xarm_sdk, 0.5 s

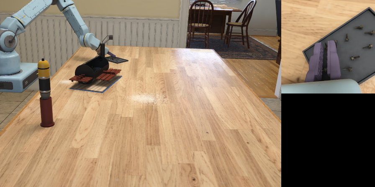R 600 325 20, 75 37 -54, 44 -90 0, 9. Base. Camera 844 -1648 488, -3 94 -34, 100 4 3
arm.set_servo_cartesian([600.3, 325.2, 20.3, -179.6, -57.2, 25.9])
arm.set_gripper_position(109)
base.move(0.0, 0.0, 0.0)

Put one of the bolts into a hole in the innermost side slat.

arm.set_servo_cartesian([598.2, 329.2, 20.3, -179.7, -57.2, 25.9])
arm.set_gripper_position(113)
